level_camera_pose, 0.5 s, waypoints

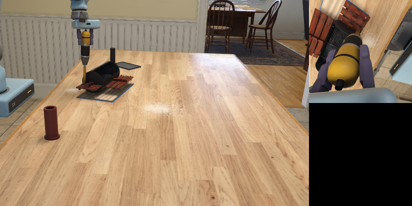R -284 262 1421, 7 98 -21, -87 -5 -49, 36. Base. Camera 488, 1 34 94, 100 -3 0
R429566605507598479413495451036 B500500500

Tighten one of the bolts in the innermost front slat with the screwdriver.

R429567605507598479413496451000
